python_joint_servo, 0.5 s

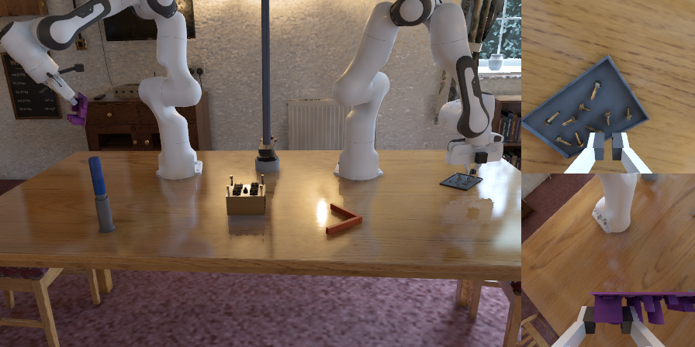R joints -15 -16 -32 129 -10 98 -173, 278 -638 347, -41 36 -84, 74 67 -8, 25. L joints -47 19 -24 152 37 13 -91, 136 752 41, 0 0 -100, -27 96 0, 8. Camera 1678 177 585, -93 -12 -34, -11 99 -4
right.servo_j([-0.261, -0.273, -0.554, 2.248, -0.168, 1.707, -3.019])
right.gripper.move(0.025)
left.servo_j([-0.812, 0.337, -0.427, 2.653, 0.647, 0.227, -1.586])
left.gripper.move(0.008)

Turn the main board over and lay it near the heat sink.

right.servo_j([-0.151, -0.182, -0.441, 2.166, -0.042, 1.567, -2.835])
right.gripper.move(0.000)
left.gripper.move(0.009)
